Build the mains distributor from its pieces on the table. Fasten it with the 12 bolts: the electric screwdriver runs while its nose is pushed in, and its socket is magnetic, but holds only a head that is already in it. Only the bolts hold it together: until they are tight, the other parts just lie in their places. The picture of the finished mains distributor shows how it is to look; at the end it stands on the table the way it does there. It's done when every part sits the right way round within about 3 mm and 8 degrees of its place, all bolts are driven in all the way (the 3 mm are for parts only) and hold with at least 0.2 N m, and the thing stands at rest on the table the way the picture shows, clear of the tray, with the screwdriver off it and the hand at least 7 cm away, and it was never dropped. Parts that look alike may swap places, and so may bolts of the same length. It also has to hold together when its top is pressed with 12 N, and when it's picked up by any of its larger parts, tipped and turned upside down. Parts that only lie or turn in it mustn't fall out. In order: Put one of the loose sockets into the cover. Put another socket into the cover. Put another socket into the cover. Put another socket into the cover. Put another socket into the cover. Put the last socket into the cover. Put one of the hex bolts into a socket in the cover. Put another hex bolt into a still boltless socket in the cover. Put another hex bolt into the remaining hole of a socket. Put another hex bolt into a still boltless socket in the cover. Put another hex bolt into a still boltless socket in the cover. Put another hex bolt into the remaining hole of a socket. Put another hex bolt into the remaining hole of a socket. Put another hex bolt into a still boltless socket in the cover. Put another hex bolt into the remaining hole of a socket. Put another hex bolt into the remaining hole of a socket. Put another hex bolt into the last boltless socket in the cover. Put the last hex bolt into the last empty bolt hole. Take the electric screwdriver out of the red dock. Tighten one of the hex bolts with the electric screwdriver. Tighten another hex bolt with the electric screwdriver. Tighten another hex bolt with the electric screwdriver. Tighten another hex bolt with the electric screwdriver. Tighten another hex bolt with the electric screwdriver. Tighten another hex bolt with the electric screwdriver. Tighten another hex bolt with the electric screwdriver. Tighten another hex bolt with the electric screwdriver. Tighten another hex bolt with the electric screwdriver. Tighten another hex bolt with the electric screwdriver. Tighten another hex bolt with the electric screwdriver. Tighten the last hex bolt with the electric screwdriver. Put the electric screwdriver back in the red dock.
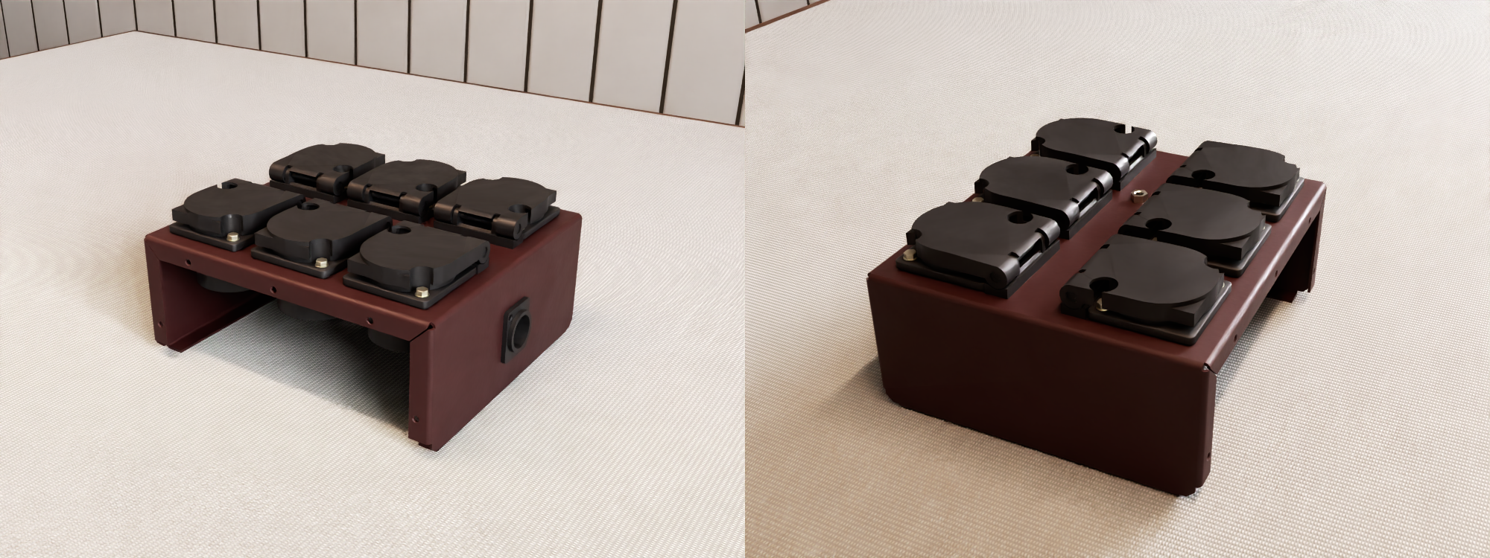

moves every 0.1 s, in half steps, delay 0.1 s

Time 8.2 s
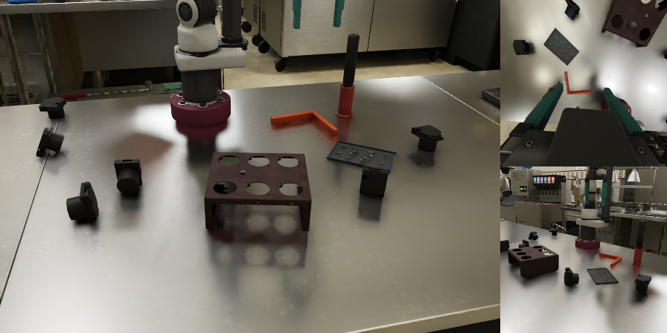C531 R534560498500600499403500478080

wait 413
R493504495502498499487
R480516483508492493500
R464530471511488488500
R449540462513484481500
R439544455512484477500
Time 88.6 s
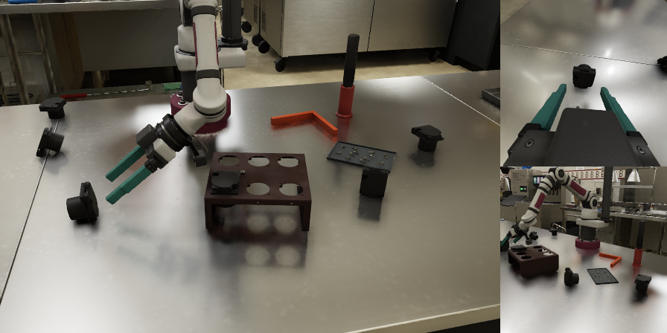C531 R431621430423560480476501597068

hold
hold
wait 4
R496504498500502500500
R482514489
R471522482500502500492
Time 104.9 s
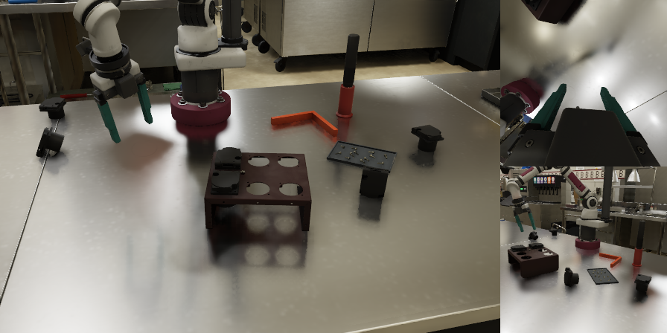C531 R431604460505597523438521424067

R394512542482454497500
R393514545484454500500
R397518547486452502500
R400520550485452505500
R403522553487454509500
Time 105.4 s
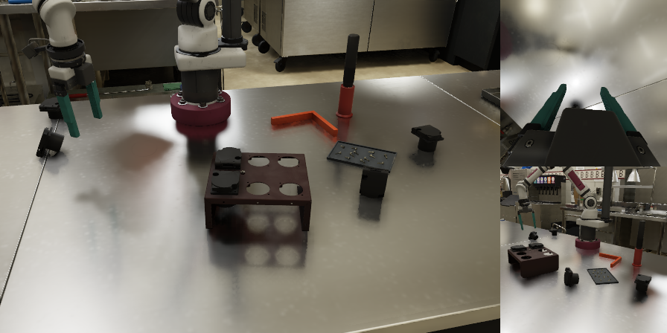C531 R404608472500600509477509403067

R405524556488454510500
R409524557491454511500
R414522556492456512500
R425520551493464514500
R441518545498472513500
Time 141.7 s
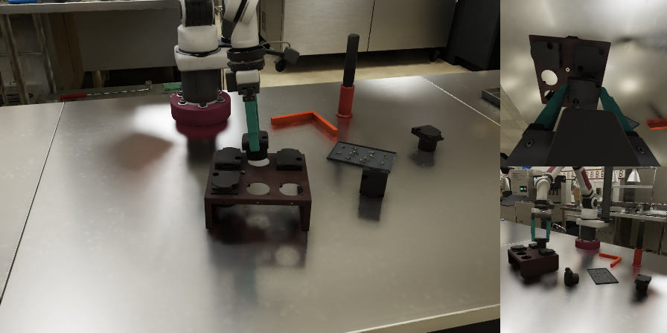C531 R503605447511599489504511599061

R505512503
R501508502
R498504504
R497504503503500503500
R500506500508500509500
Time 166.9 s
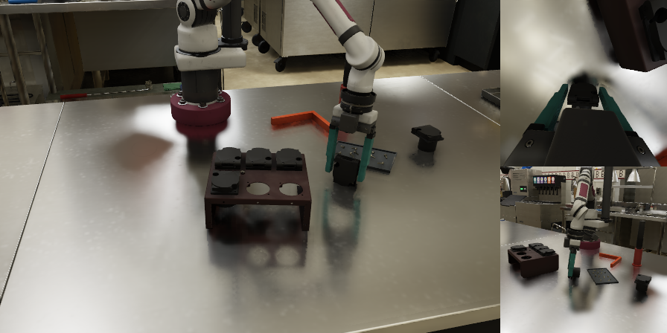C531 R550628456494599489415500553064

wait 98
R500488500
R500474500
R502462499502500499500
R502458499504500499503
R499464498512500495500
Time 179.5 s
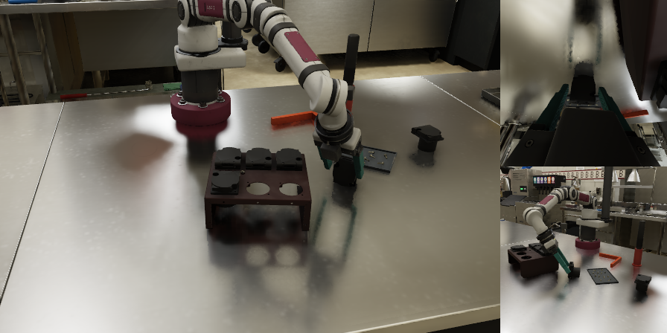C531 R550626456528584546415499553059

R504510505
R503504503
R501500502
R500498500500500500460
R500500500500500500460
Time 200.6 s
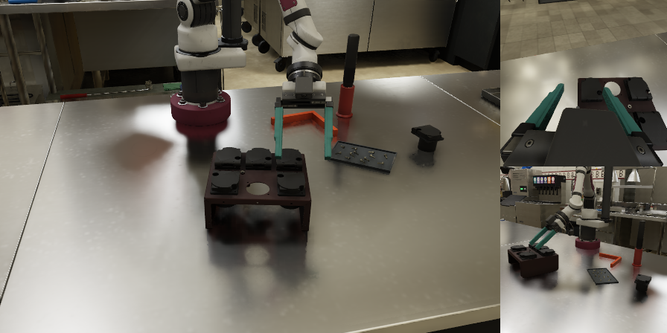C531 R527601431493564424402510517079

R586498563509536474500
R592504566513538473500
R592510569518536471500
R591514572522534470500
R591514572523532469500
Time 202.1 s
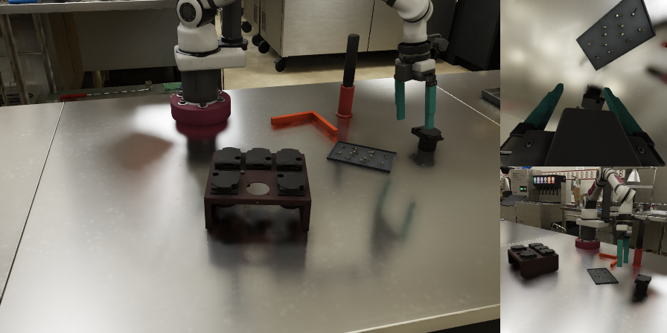C531 R600613493522597500462509592079

R556520552532506475500
R535512531521502482500
R514504509
R502502499
hold
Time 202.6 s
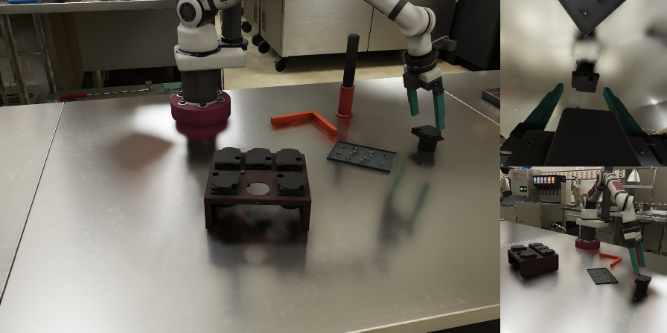C531 R606615499532594511464501593079

hold
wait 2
R500502500
R504514505
R509530511501500502492
R512538511
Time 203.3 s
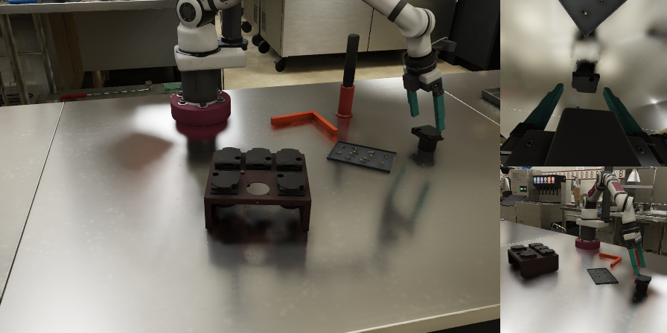C531 R607618500532594512464501593076

R512536505
R510528502
R507520502
R504510502
hold
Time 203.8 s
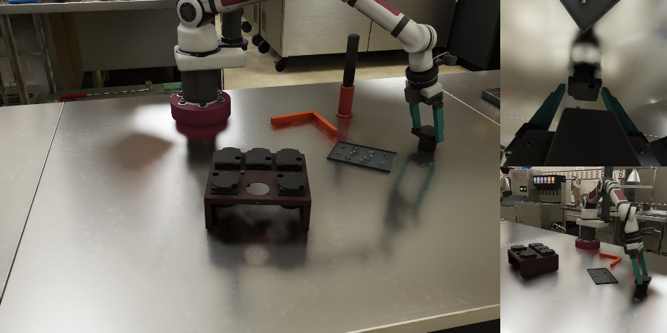C531 R609625501531594512464500593071

hold
R500500500502500499460
R500500500502500499460
R500500500500500500460
R500500500500500500460
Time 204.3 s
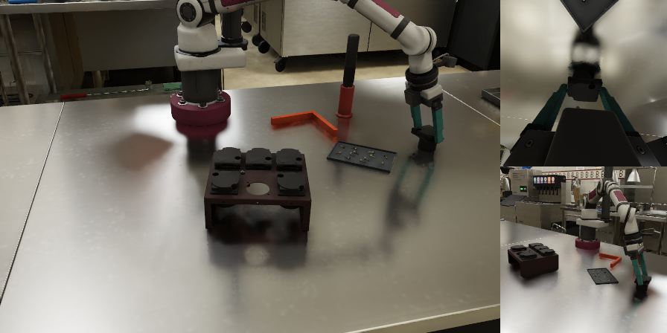C531 R609625501532594512464500593061

R500500500500500500490
R500500500500500500490
R500500500500500500490
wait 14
R500498500
R496486495
R489474491498502501500
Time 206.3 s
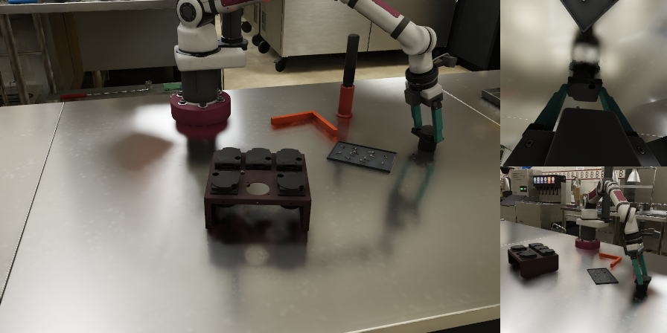C531 R609624500532594512464500593061

R474466480500504503500
R460464466501504504500
R443468449501504507500
R427472437501506507500
R418472430501508507500
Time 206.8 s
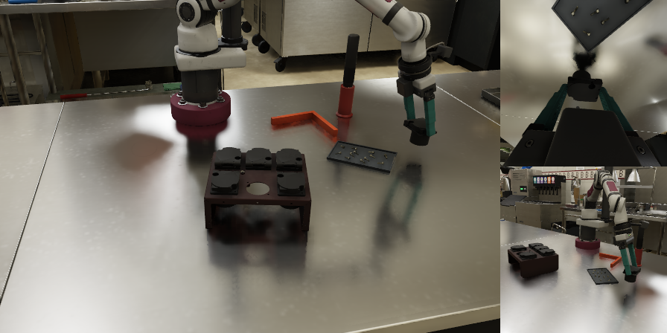C531 R597616490530595511468499595061

R416472427498508507500
R415472426498508507500
R413472427500510506500
R411472431500510506500
R410470433497510505500
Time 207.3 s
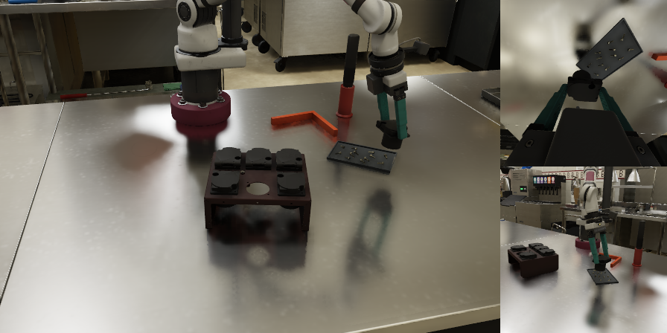C531 R574608471527596508476498597061

R410468433495510504500
R411470434495510504500
R411472437495510504500
R408474437495510504500
R408472437494510502500
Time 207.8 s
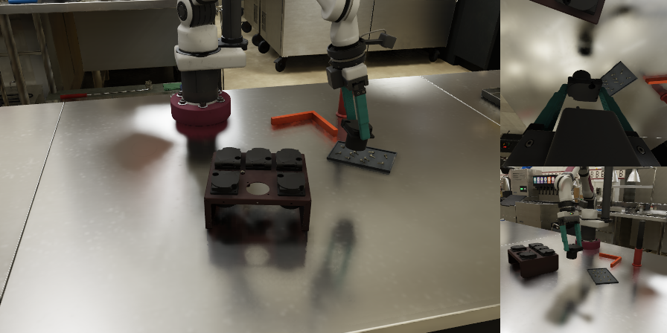C531 R547599453525597501486502599061

R410474435494510502500
R410478435494510502500
R408482437494510502500
R405490437493512501500
R407498438493512501500
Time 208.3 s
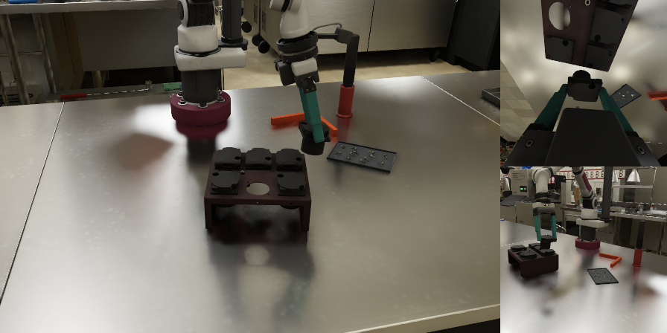C531 R523595436525597494496507600061

R409506441494510502500
R414516447493510504500
R432524458494508502500
R451530471497506503500
R471532482
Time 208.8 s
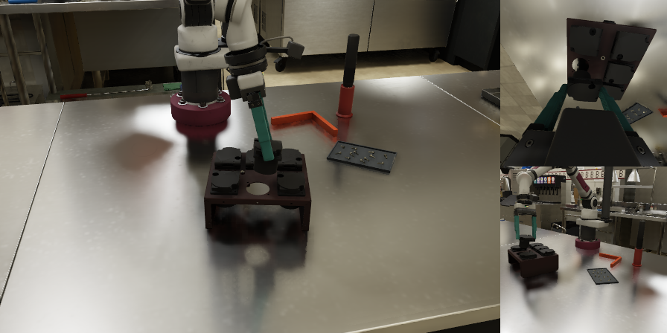C531 R506600426523597489502510599061

R486528493
R494516500
hold
R500500500
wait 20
R502500499
R503506497497500500500
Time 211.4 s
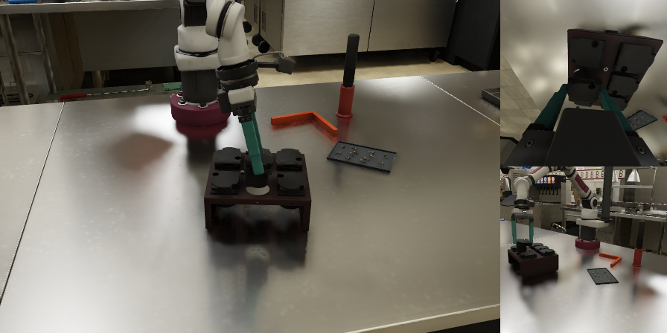C531 R504603425523597489503511599061

R504512499
R503512500498498501500
R501508502
R501504502500500500500
R504504502502500499500
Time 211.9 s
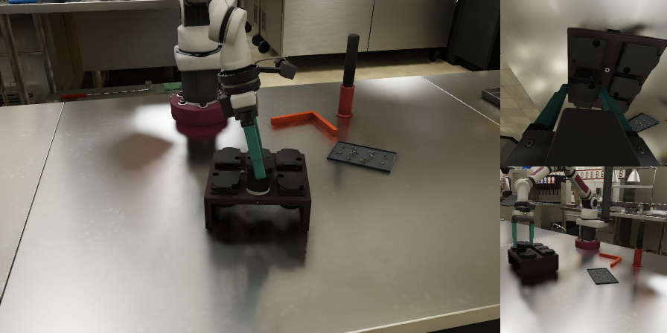C531 R505606425522597488502512599061

R500504500506500492500
R497508497512500487500
R495512497514500485500
R495514497512500487500
R497516500508502491500
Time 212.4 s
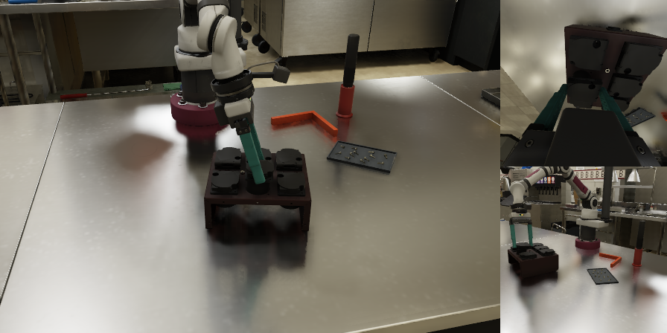C531 R504608425531595496502504600061

R500516500
R498516501
R498516501
R498514501
R498510501
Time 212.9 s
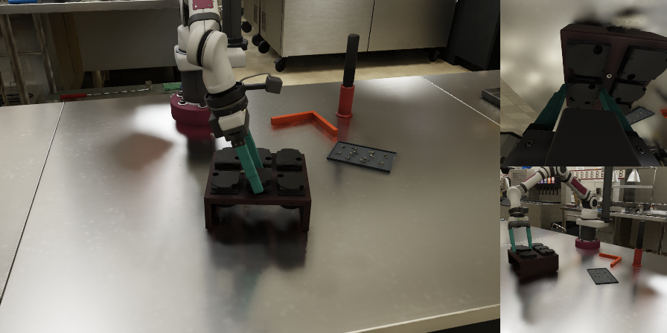C531 R504612424534594497503502600061

R498508501
R500508500
hold
hold
hold
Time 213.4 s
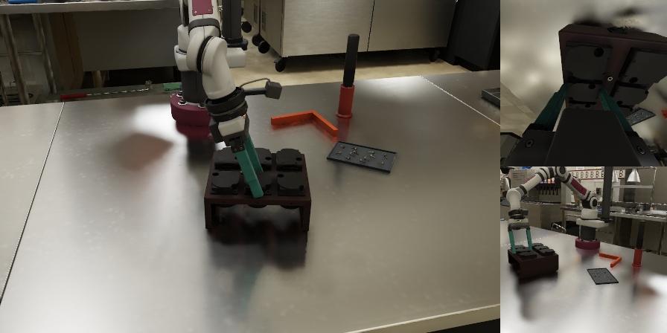C531 R504614424534594498503501600061

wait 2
R498504501500500503514
R498504501500500503509
hold
R500504500500498500500
hold
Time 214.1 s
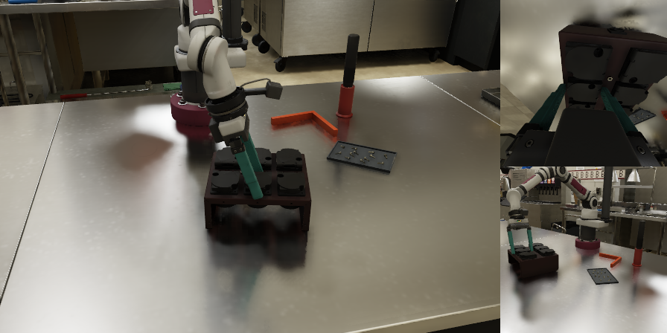C531 R504614424533594499503501600070

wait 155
R500502500
R498492501
R497480500
R501466502
R507460505501502502460
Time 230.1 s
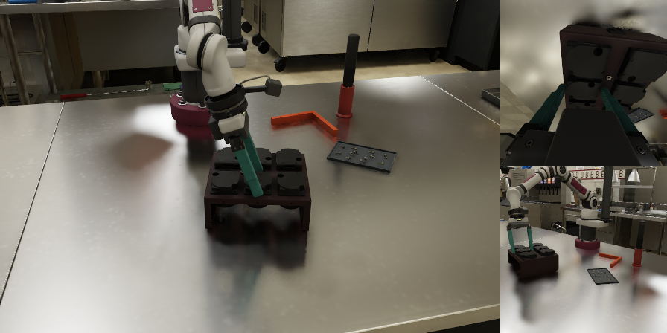C531 R504611425533594498502501600070

R522462513502502506460
R537470521504502507460
R556478531505504512460
R572488541506506513472
R582498548506506516500
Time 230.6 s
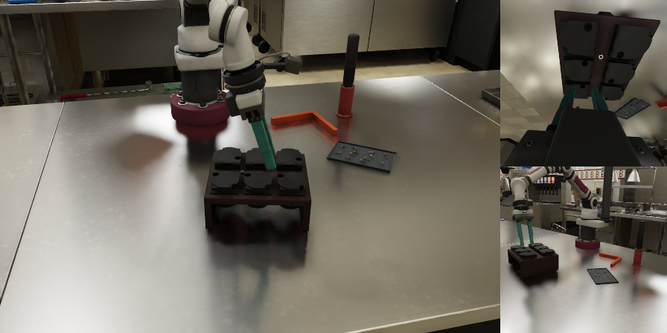C531 R513603430526597500506499600017

R584506554506506516500
R587512557506508516500
R588518559506508516500
R585524558505508515500
R584530557503510513500
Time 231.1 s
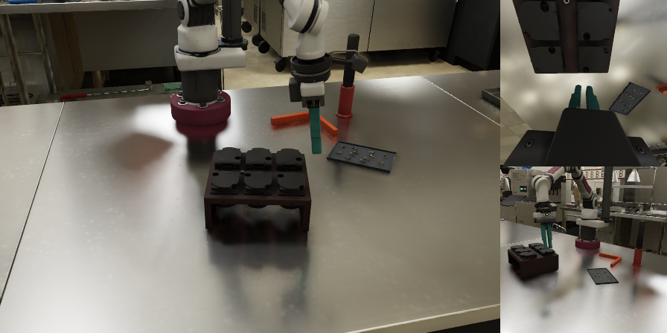C531 R537605444511599503513495599009

R582536558503510513500
R581538560502510511500
R579538561501510510500
R578538562501510510500
R578536562498510510500
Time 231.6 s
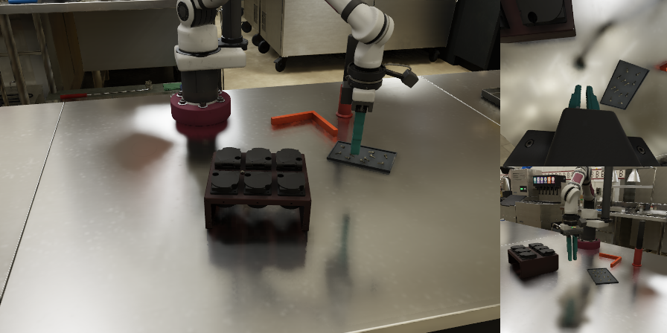C531 R558615460499600504523496597009

R574536561497510508500
R566536554497508505500
R553536546498508504500
R537534534497506503500
R524532522
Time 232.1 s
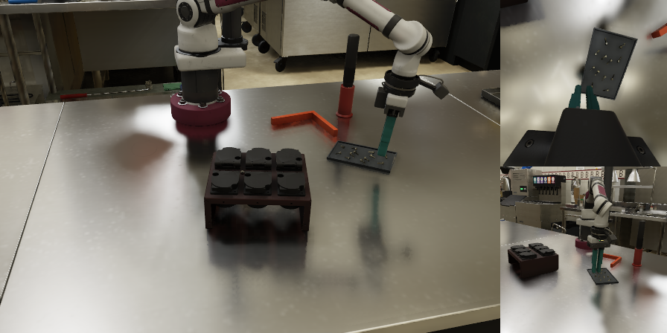C531 R575624474491600502531501595009

R514522509499502498500
R505514503
R502508499
R502506499
R500504500
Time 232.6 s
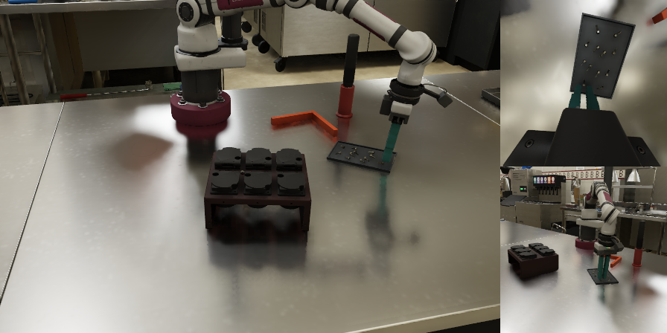C531 R578629476492600501533502595009

R500502500
hold
hold
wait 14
R501506502500502500500
R501514502500506500500
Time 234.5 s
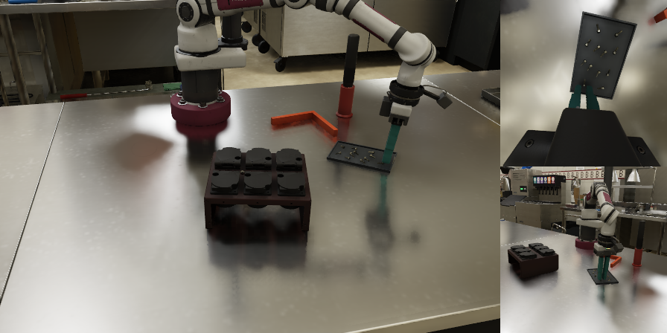C531 R578630476492600501534501594009

R500516500500506500500
R500514500
hold
R500502500
hold
hold
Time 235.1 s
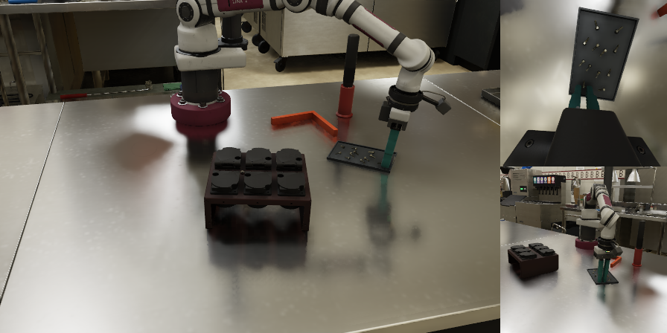C531 R578633476492600502536501593009

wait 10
R500502500500500500503
R500502500500500500503
R500502500500500500496
hold
R500502500500500500497
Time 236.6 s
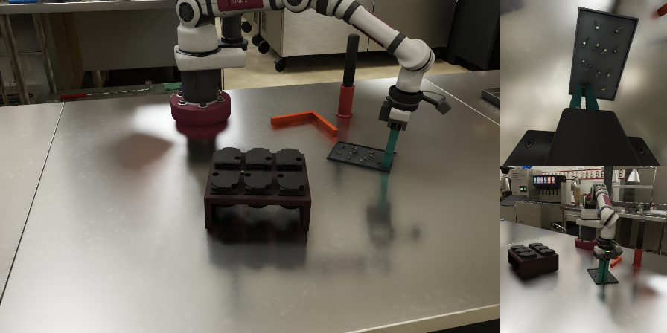C531 R578633476492600502536501593007

hold
hold
hold
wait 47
R497492497
R498480494502498499500
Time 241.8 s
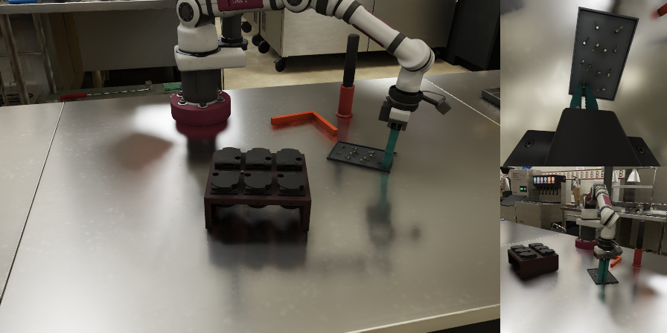C531 R578632476492600502536501593006

R490470488505496493500
R479468481506494489500
R466466474511492482500
R454464466513488475500
R443464459512486468500
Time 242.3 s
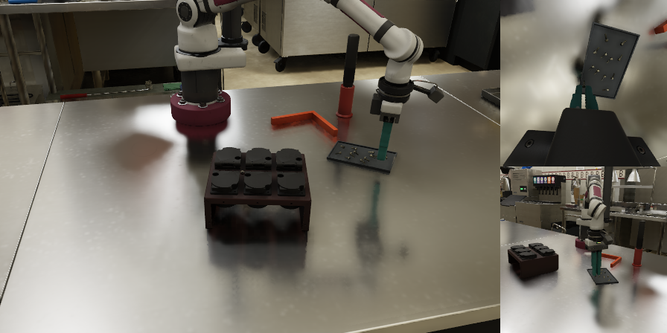C531 R571623471505599509528490595006

R435462456511486464500
R431460454508486461500
R429458455506488458500
R428460459503490458500
R430462462500490457500
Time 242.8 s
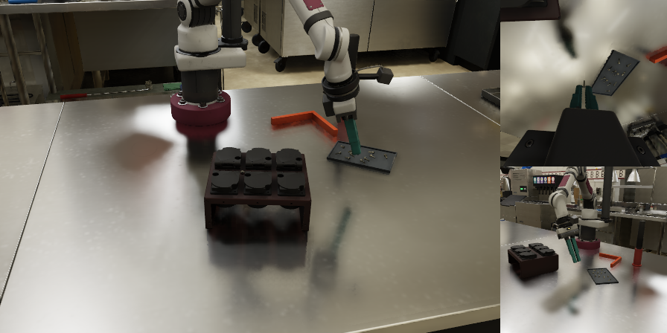C531 R552613459540590517510477597006

R431464467497492457500
R430462468496494456500
R424466468492494454500
R423470466489496451500
R420478469486498451500
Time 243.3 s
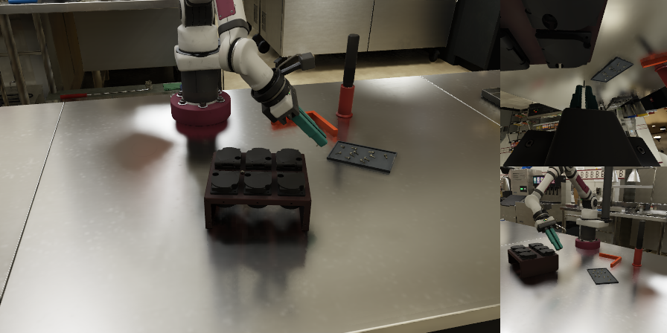C531 R532603451573567515496482598006

R414488471485500452500
R417500474483502456500
R427510476486504462500
R446516483489502472500
R465518490493502482500
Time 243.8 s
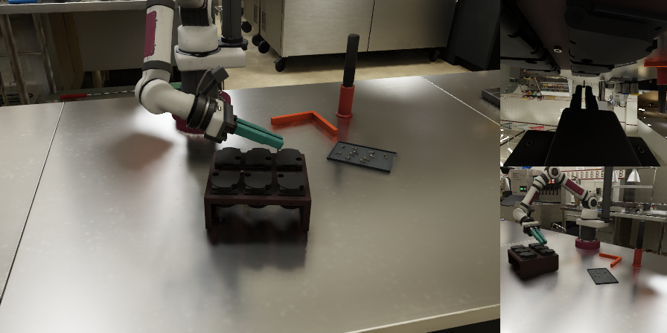C531 R512603444593537506494498600006

R483514496495502491500
R494510500
R500508500
R500508500
R501506502
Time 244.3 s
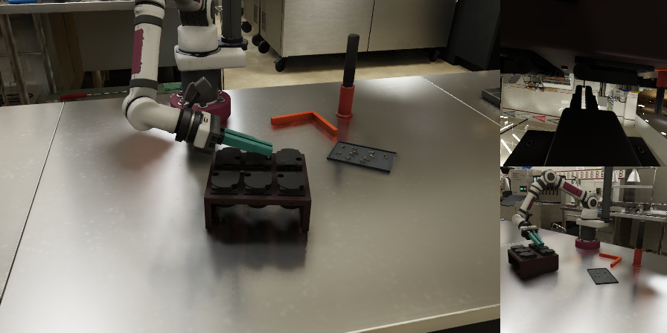C531 R510606444594534505495500600006

hold
hold
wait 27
R499502498
R497504497
R497506497
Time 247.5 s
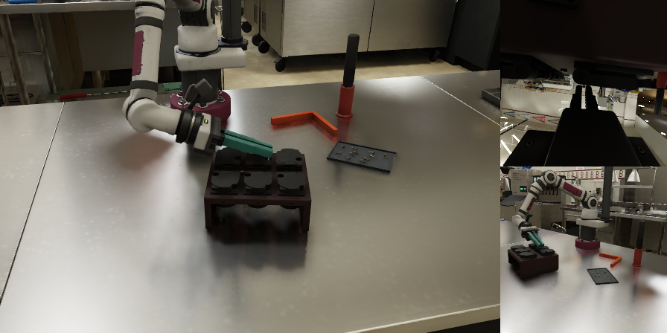C531 R510607444594534505495500600006

R500508497
hold
hold
hold
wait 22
R500500500500500497500
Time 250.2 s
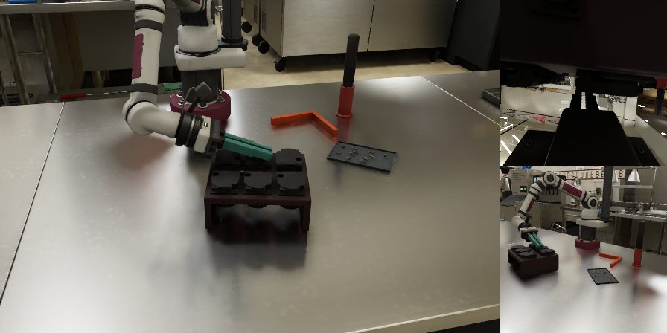C531 R510608443594534505495500600006

R500500500502500496500
R500502500
hold
hold
hold
R500500500
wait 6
